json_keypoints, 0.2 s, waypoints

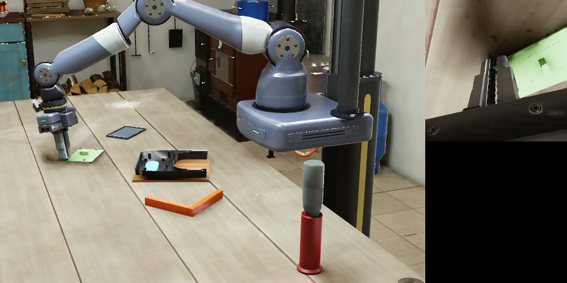R 653 -125 23, -11 15 -98, -73 -68 -3, 6. Base. Camera 882 1631 604, -34 -89 -30, -94 35 -1
{"arm": {"points": [665.7, -143.7, 141.2, 662.5, -116.5, 23.7, 643.5, -134.3, 23.0]}, "base": [0.0, 0.0, 0.000]}

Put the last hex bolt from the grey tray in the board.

{"arm": {"points": [665.5, -144.1, 140.5, 661.4, -117.6, 22.9, 644.1, -133.9, 22.3]}, "base": [-0.1, 0.0, 0.000]}
